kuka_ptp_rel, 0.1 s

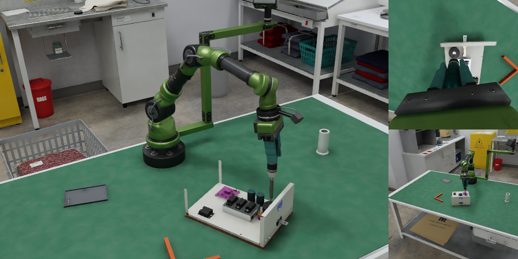R joints -24 34 -17 65 -12 88 126, 517 142 226, 13 9 -99, 58 -82 0, 30. Camera 1417 -569 905, -79 40 -46, 47 88 -4

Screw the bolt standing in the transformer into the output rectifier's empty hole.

PTP_REL {A1 -0.01, A2 -0.23, A3 -0.04, A4 0.15, A5 -0.08, A6 0.11, A7 -0.08}
GRIP(20.6)
